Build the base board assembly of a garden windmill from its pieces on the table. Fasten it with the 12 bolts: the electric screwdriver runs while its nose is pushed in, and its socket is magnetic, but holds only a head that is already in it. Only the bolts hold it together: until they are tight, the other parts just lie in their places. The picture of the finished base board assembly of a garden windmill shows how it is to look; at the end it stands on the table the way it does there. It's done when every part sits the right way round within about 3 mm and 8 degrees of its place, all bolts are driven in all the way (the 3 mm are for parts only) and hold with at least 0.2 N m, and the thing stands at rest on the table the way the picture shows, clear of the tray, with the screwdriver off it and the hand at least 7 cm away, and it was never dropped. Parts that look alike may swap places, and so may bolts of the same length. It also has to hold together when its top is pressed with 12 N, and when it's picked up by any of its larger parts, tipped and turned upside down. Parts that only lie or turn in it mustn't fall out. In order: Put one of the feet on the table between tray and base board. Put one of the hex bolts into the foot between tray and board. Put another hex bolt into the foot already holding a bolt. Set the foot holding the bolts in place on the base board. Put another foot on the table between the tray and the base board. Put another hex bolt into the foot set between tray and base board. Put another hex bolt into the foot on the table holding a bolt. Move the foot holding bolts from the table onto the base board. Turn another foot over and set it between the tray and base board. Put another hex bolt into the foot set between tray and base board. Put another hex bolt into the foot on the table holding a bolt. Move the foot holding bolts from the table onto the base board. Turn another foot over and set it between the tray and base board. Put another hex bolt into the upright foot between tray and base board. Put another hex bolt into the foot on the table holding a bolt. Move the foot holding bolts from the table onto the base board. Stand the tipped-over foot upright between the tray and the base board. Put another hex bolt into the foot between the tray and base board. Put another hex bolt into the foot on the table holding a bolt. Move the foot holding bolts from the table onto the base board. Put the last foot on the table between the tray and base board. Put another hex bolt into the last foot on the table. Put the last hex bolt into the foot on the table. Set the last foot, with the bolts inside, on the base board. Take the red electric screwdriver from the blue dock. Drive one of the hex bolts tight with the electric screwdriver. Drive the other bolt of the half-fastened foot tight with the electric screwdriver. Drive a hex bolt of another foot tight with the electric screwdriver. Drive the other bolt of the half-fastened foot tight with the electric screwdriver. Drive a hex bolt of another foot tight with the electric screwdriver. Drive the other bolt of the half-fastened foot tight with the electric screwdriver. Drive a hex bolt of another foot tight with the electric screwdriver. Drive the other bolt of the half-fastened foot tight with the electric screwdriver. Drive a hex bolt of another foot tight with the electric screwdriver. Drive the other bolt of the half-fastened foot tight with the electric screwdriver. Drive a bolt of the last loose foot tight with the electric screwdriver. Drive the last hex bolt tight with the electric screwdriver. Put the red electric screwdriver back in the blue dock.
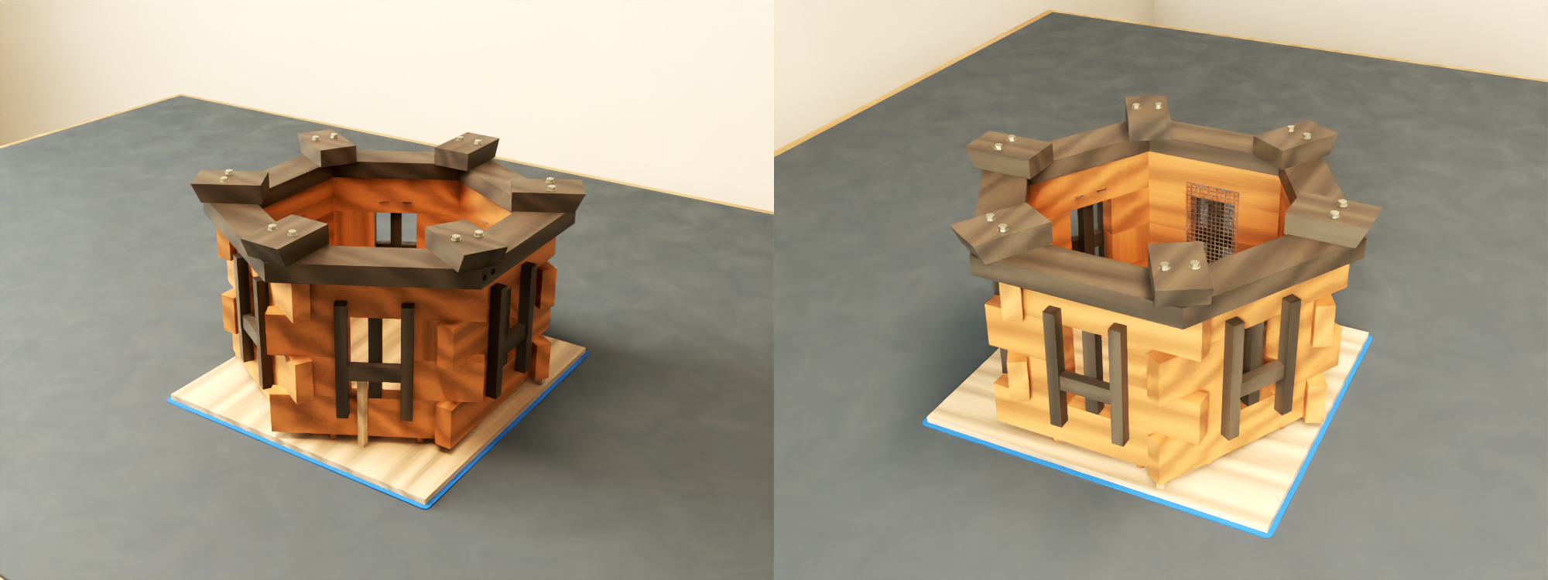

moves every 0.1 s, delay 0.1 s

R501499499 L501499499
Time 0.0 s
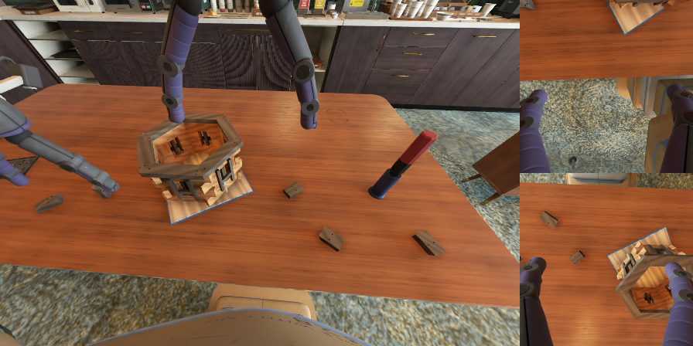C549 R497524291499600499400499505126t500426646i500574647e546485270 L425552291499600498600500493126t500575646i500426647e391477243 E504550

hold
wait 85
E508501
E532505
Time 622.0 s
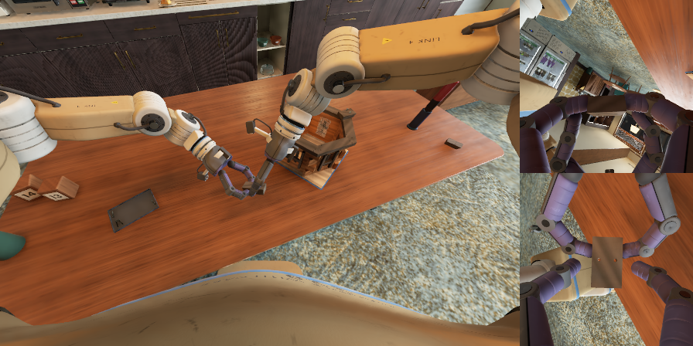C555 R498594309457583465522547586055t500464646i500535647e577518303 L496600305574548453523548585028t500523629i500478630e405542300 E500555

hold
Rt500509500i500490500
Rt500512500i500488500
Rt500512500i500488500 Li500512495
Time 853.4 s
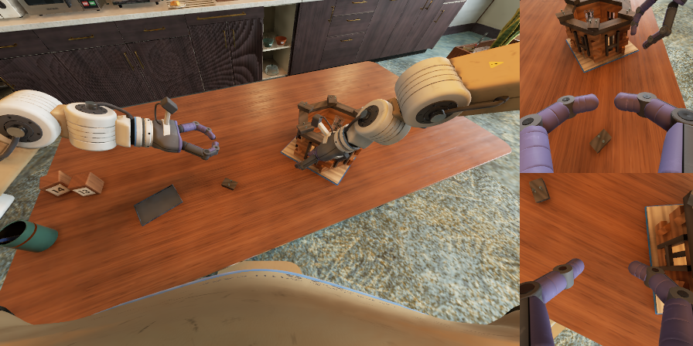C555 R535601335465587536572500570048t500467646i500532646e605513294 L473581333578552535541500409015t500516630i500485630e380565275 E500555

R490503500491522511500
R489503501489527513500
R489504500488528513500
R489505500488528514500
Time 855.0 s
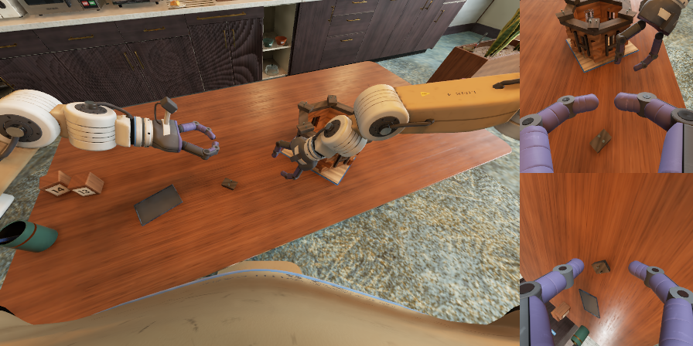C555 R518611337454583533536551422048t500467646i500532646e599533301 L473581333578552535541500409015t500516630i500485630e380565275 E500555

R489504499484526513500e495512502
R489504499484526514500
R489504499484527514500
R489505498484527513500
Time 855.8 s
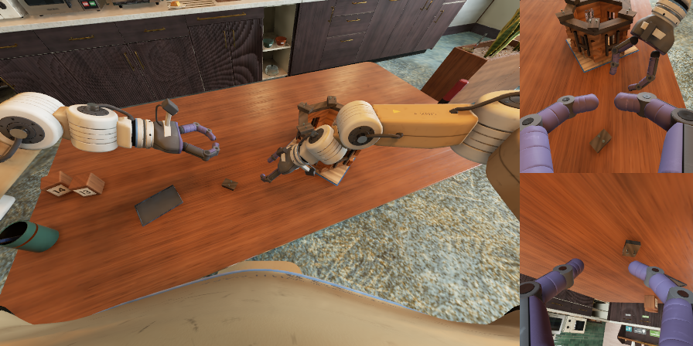C555 R508617336448580531455506411048t500467646i500532646e595547301 L473582333578552535541500409015t500516630i500485630e380566275 E500555

R489504498482526513500
R489503499482526513500
R490503499482525513500
R490504499482525513500
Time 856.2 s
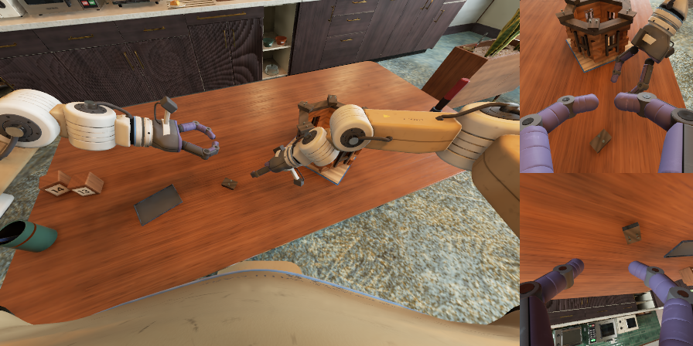C555 R503618335445578531428475435048t500467646i500532646e593551301 L473581333578552535541500409015t500516630i500485630e380565275 E500555

R490503499482525512500
R490503498481525513500
R490504498481525513500
R491505499481525512500
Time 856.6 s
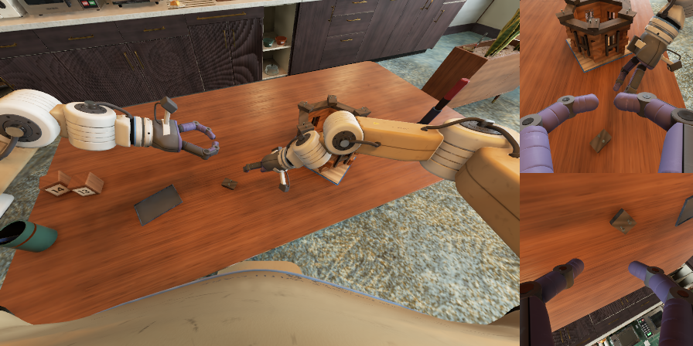C555 R498620334442576530419448475048t500467646i500532646e590559300 L473581333578552535541500409015t500516630i500485630e380565275 E500555

R491504499481525512500
R490503499481525512500e492513496
R490503499481525512500
R490503499481524512500
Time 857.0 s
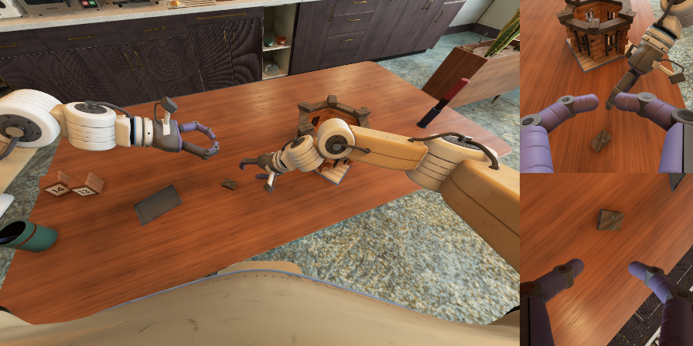C555 R492622335440574530430433525048t500467646i500532646e587565298 L473581333578552535541500409015t500516630i500485630e380565275 E500555

R491505498480524512500
R491504498480524512500
R490504498480524512500
R491504498480524512500
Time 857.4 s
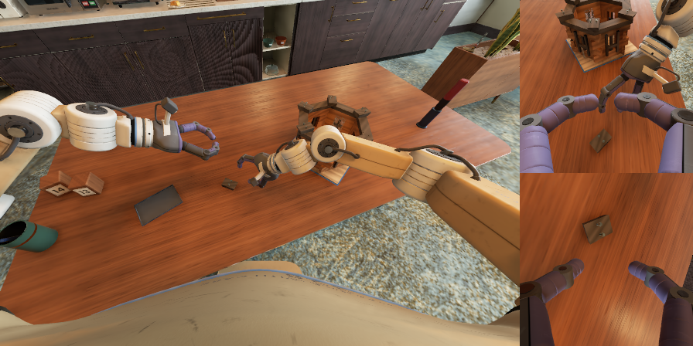C555 R487624335438573530457437565048t500467646i500532646e583572296 L473581333578552535541500409015t500516630i500485630e380565275 E500555

R491504497480525512500
R492504497480525511500e490513494
R491504498480524511500
R492504499479524511500
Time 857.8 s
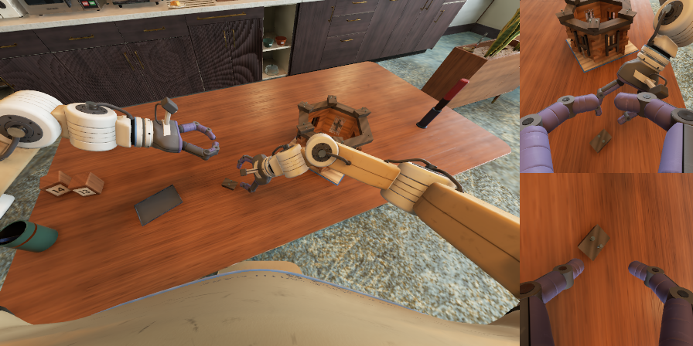C555 R483625335437571531494456590048t500467646i500532646e579577293 L473581333578552535541500409015t500516630i500485630e380565275 E500555

R492504498479524512500
R493504498480524512500
R494507499481523511500
R494512499484518508500
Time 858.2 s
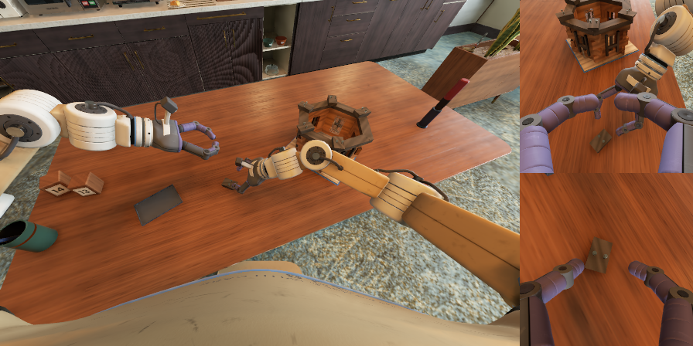C555 R480627335436570531527482595048t500467646i500532646e575584288 L473581333578552535541500409015t500516630i500485630e380565275 E500555

R494516498489512506500
R497517498494507503500
R500514498
R501507499
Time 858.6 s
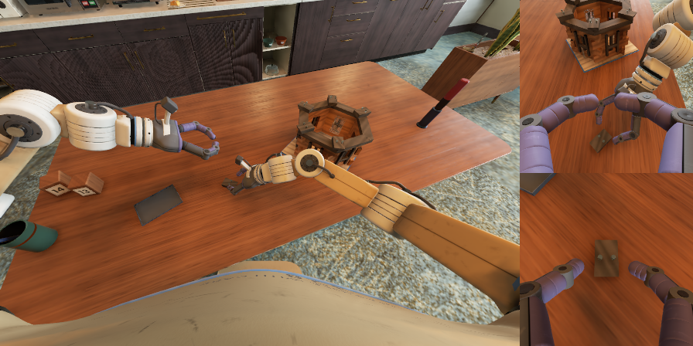C555 R478634335436571531542498591048t500467646i500532646e572587285 L473581333578552535541500409015t500516630i500485630e380565275 E500555

hold
hold
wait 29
R501499499
R499502500501498501500
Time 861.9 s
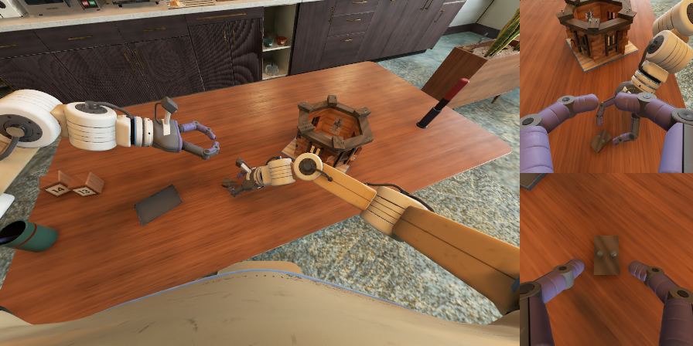C555 R478635335436571531542498591048t500467646i500532646e572587285 L473581333578552535541500409015t500516630i500485630e380565275 E500555

R496507502501496501500
R493510504500496500500
R490511504
R490509504
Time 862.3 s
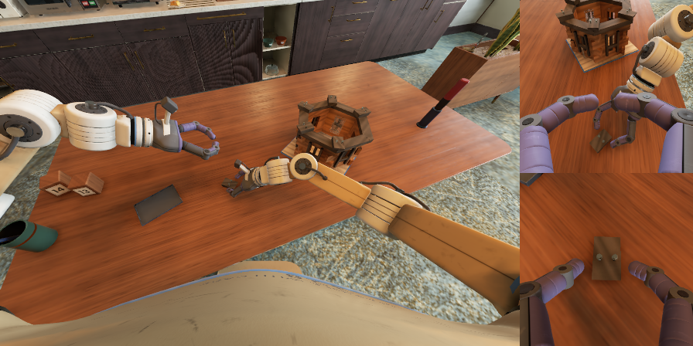C555 R475640337435570528538498593048t500467646i500532646e568586286 L473581333578552535541500409015t500516630i500485630e380565275 E500555

R492508503
hold
R500500500
R501499499
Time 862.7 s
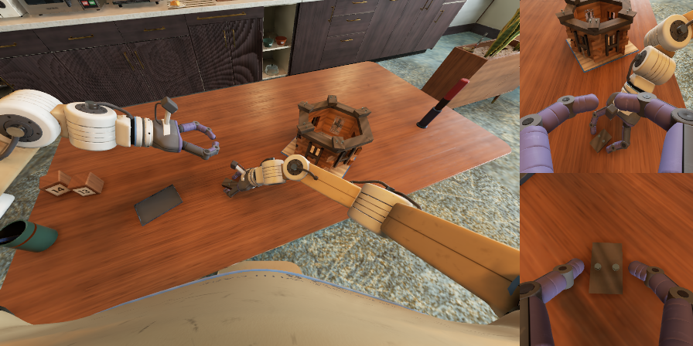C555 R473642338435570528538498593048t500467646i500532646e564586286 L473581333578552535541500409015t500516630i500485630e380565275 E500555

Rt500504500i500496500
Rt500511500i500489500
Rt500511500i500489500
Rt500511500i500489500
Rt500505499i500492498
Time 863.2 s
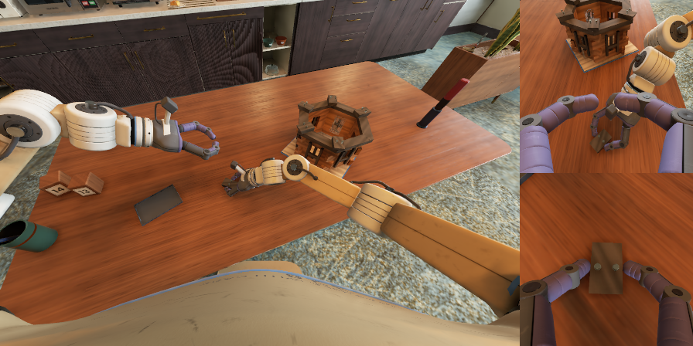C555 R473642338435570529538498593031t500477646i500524647e564586286 L473581333578552535541500409015t500516630i500485630e380565275 E500555

Rt500514494i500477491
Rt500523489i500465482
Rt500525488i500464481
R501498499t500526489i500462481
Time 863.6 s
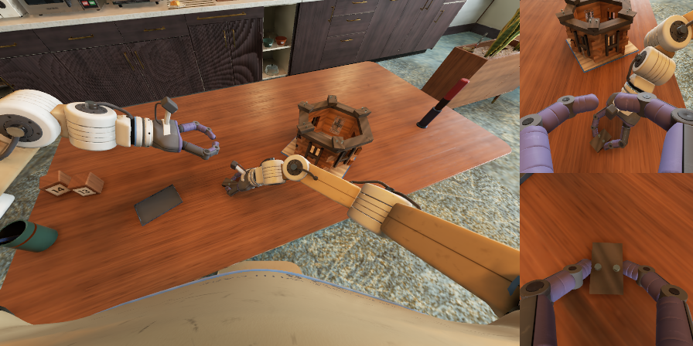C555 R473642338435570529538498593027t500478645i500522646e564586286 L473581333578552535541500409015t500516630i500485630e380565275 E500555

hold
hold
hold
hold
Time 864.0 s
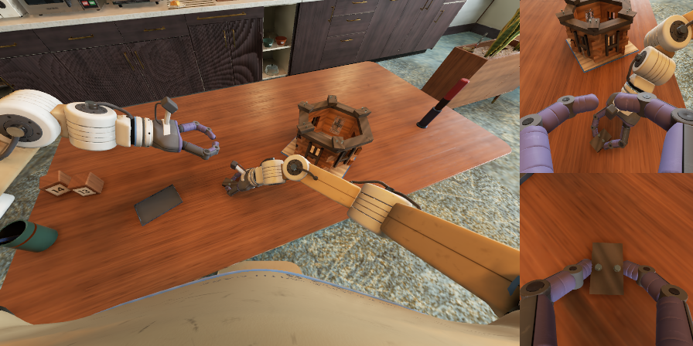C555 R473642338435570529538498593027t500479645i500522646e564586286 L473581333578552535541500409015t500516630i500485630e380565275 E500555

hold
hold
hold
hold
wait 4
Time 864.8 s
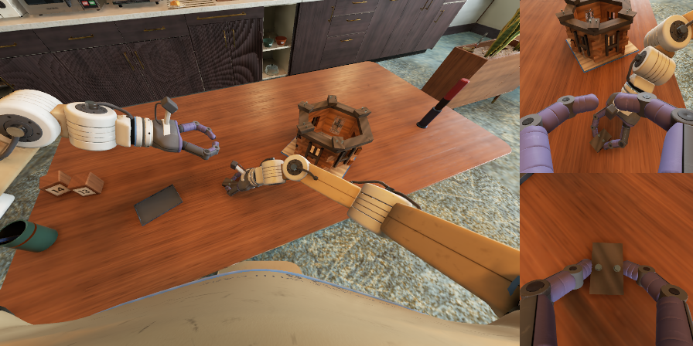C555 R473642338435570529538498593027t500479645i500522646e564586286 L473581333578552535541500409015t500516630i500485630e380565275 E500555

hold
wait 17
R501497499
R501492499e502495505
R502484499
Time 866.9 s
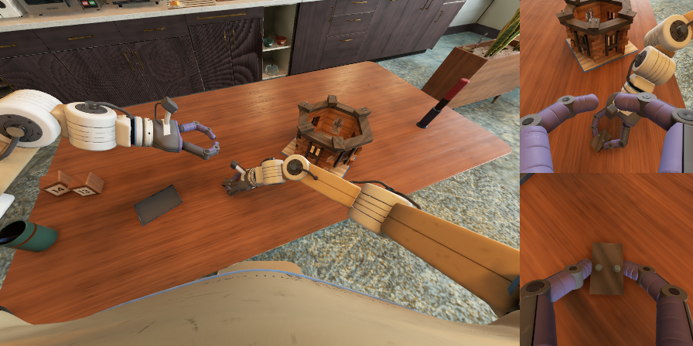C555 R473641338435570529538497593027t500479645i500522646e565585286 L473581333578552535541500409015t500516630i500485630e380565275 E500555

R505475498500499500500
R510468495501498500500
R518471491501494500500
R525477487501491501500
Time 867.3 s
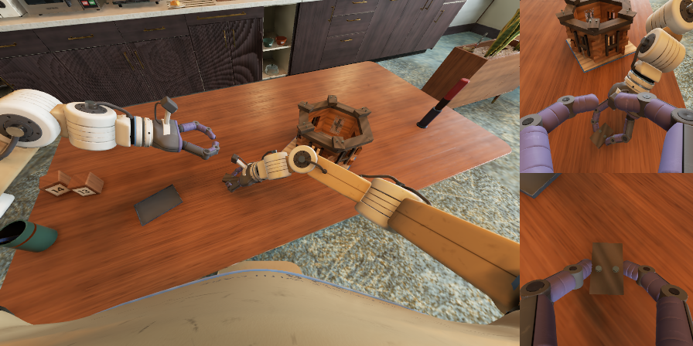C555 R477631336434570527535496594027t500479645i500522646e571583288 L473581333578552535541500409015t500516630i500485630e380565275 E500555

R528480486501490501500
R529482485502490501500
R530482484502490501500
R530483484501490501500
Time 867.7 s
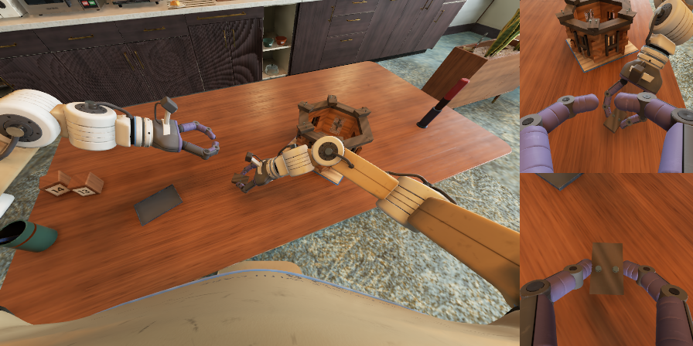C555 R488623330430568520522494597027t500479645i500522646e584583288 L473581333578552535541500409015t500516630i500485630e380565275 E500555

R530483484501490501500e529490500
R530484484502490501500
R530484483501490501500
R528485483500491501500
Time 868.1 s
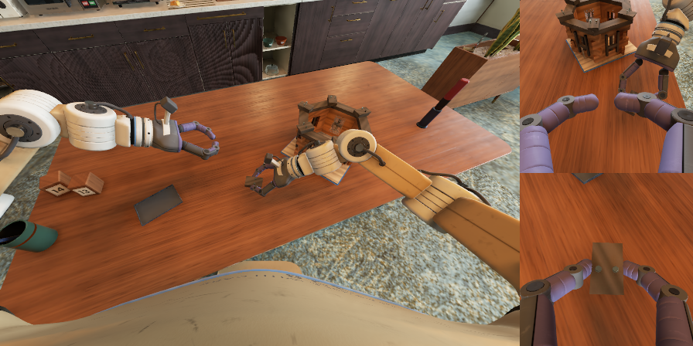C555 R500617323427567512509491599027t500479645i500522646e596580286 L473581333578552535541500409015t500516630i500485630e380565275 E500555

R528486482498492499500
R528488480498492499500
R528488480497493499500
R528488479497493498500
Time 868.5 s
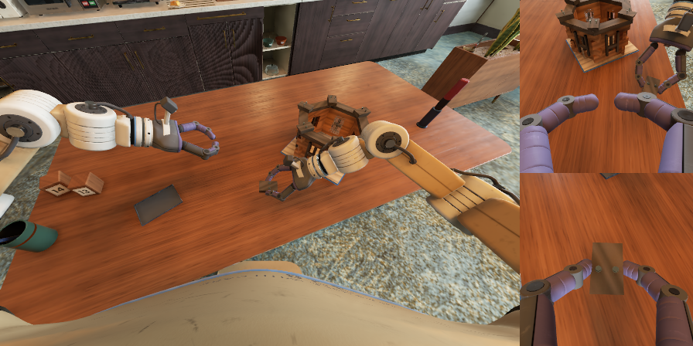C555 R513611315427569503498494600027t500479645i500522646e605576284 L473581333578552535541500409015t500516630i500485630e380565275 E500555

R527489479497493498500e524481497
R527490479497493498500
R529488479497493499500e527475494
R529487480497493499500
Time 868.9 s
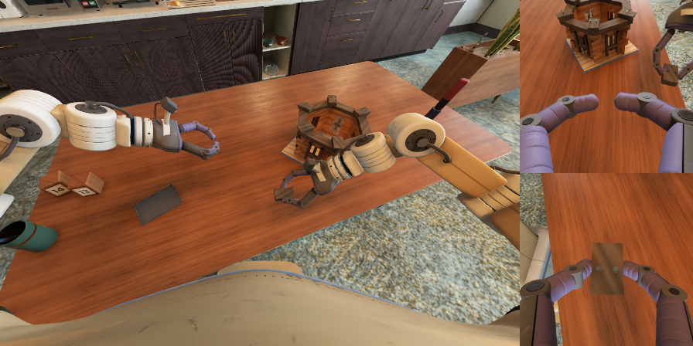C555 R523608307429570495490497599027t500479645i500522646e615568282 L473581333578552535541500409015t500516630i500485630e380565275 E500555

R530487480497494499500
R529488480497494498500t500524489e521480490
R528489480496496498500e521477489
R528489481495497498500
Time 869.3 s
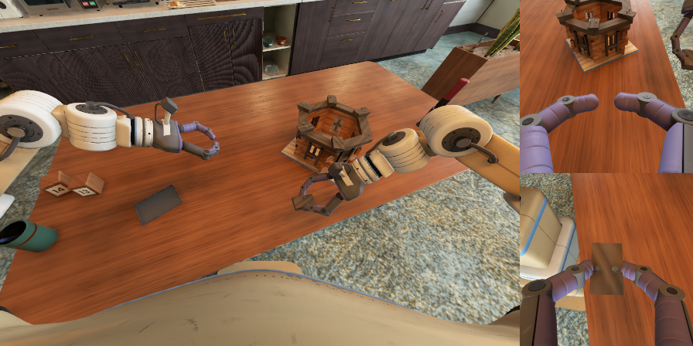C555 R535604299432572487483501598021t500482645i500519645e625560277 L473581333578552535541500409015t500516630i500485630e380565275 E500555

R528488481494498498500
R529487482494498497500e516480487
R529487484494499497500
R530487487494500497500e514480486
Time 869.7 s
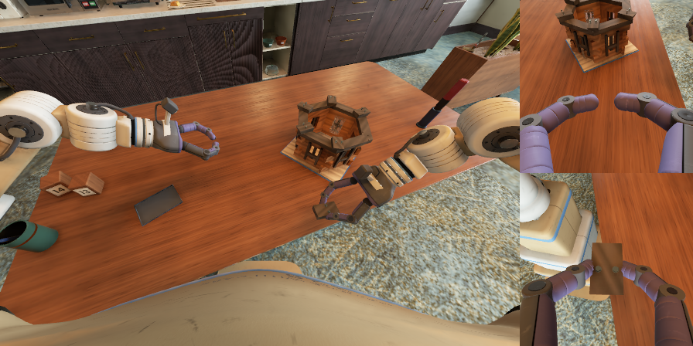C555 R548599292435573480481510598021t500482645i500519645e632552270 L473581333578552535541500409015t500516630i500485630e380565275 E500555

R532488493495503497500e514479484
R533488501495506498500
R532489509496509498500
R530491515496510498500e506487491
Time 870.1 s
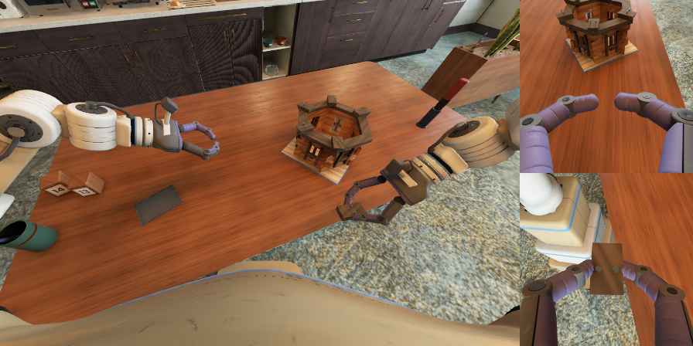C555 R562594294435574482492517598021t500482645i500519645e638544263 L473581333578552535541500409015t500516630i500485630e379565276 E500555

R527493520498511498500
R525494523499511498500
R522495525501511499500e500493500
R519495527502511499500 Le501499500
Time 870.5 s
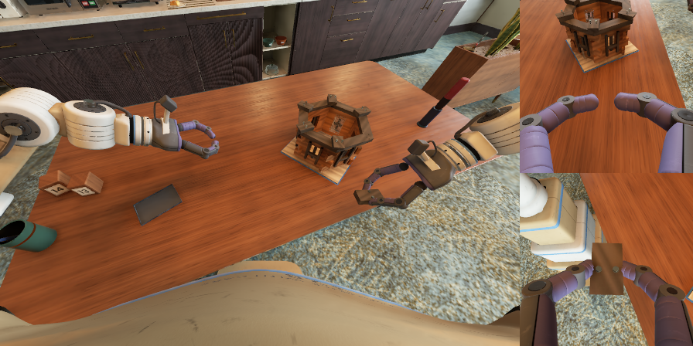C555 R571592303434575490505518598021t500482645i500519645e639541260 L473581333578552535541500409015t500516630i500485630e379565275 E500555

R518496528503511499500e500493502
R517497528503510499500
R517495529503510500500
R516497527502511500500
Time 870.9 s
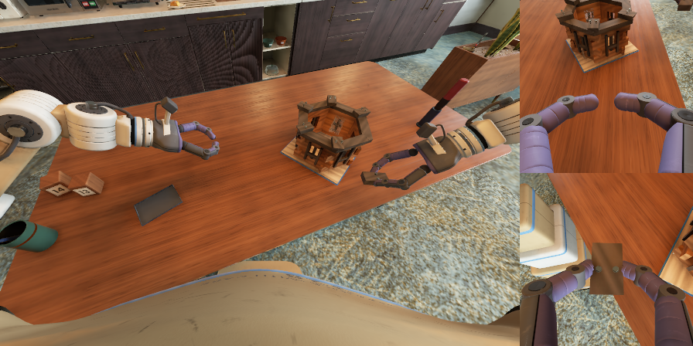C555 R578591315434575502520515597021t500482645i500519645e639539261 L473581333578552535541500409015t500516630i500485630e379565275 E500555

R518497528503511500500
R520498528504511499500
R520499526504510499500
R520499526505510499500
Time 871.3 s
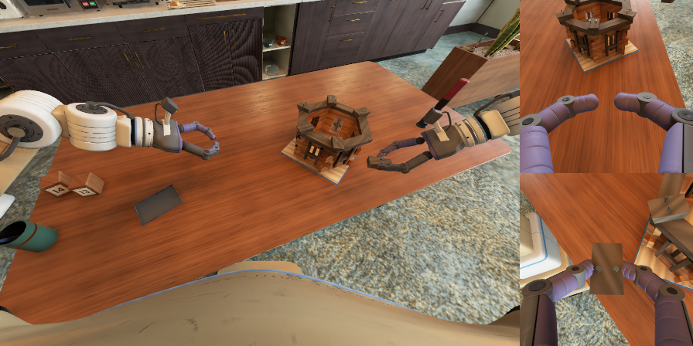C555 R588591329435574517536510593021t500482645i500519645e638539263 L473581333578552535541500409015t500516630i500485630e379565275 E500555

R521499526505510499500
R521499525505510499500
R521499526505510499500
R521499526505510500500
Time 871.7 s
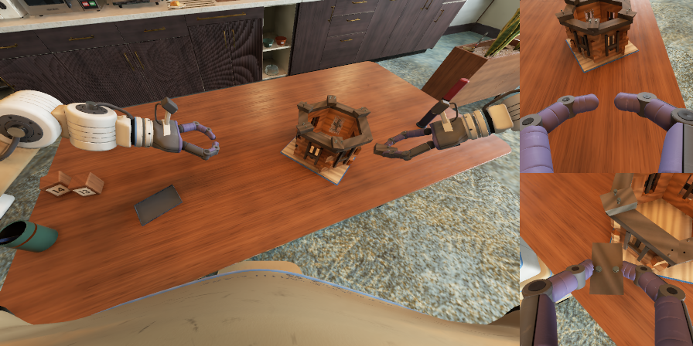C555 R596591339439574529547505588021t500482645i500519645e637539265 L473581333578552535541500409015t500516630i500485630e379565275 E500555

R520499525505509500500
R521500525505510500500
R521501524505510500500
R519504521505510500500
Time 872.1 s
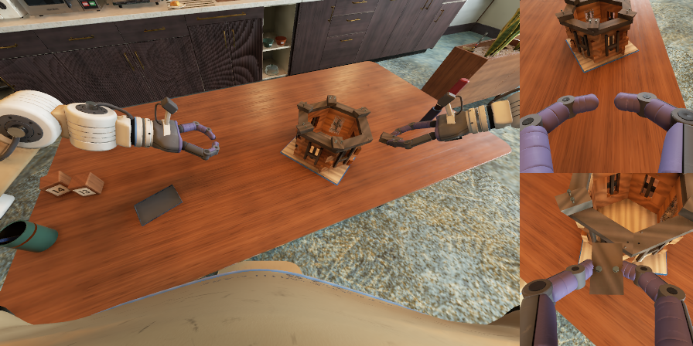C555 R606592351443570543560499580021t500482645i500519645e636540267 L473581333578552535541500409015t500516630i500485630e379565275 E500555

R512508514
R504510506
R500506501
R499502499
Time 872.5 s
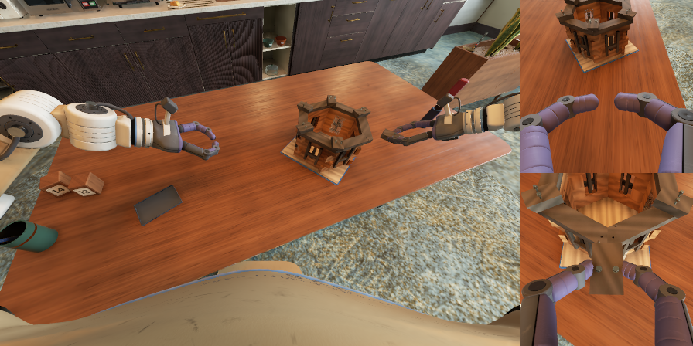C555 R608596354445570546562498578021t500482645i500519645e635542269 L473581333578552535541500409015t500516630i500485630e379565275 E500555

hold
hold
hold
hold
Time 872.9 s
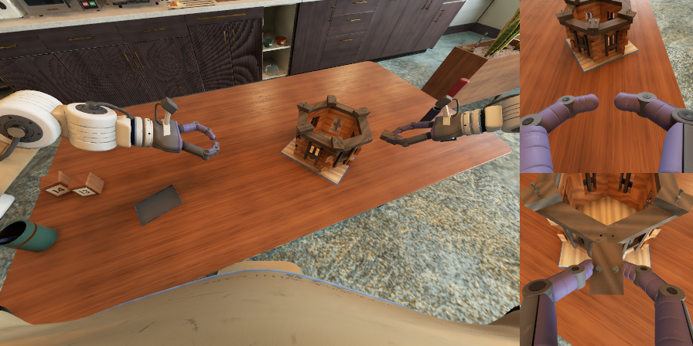C555 R609596354445570546562498578021t500482645i500519645e635542269 L473581333578552535541500409015t500516630i500485630e379565275 E500555

hold
hold
hold
hold
